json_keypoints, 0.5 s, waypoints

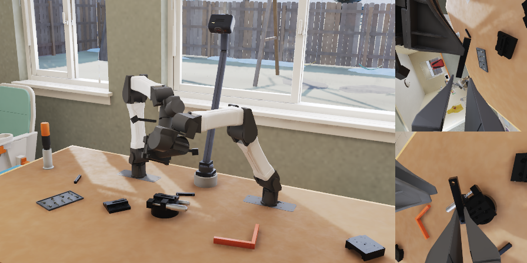R 324 -63 222, 52 21 -83, -26 -88 -39, 10. L 373 -35 241, -28 -89 -35, 51 17 -84, 24. Camera 1555 667 728, -87 -40 -28, -42 91 2
{"right": {"points": [261.4, -88.4, 321.1, 328.3, -50.0, 228.0, 320.3, -76.6, 216.1]}, "left": {"points": [406.6, 72.5, 282.6, 384.1, -31.1, 222.1, 361.6, -38.6, 259.6]}}

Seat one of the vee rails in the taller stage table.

{"right": {"points": [263.5, -85.2, 316.8, 326.9, -51.9, 219.9, 320.5, -69.5, 211.9]}, "left": {"points": [313.2, 153.9, 344.9, 330.2, 68.1, 259.8, 292.9, 53.4, 278.7]}}
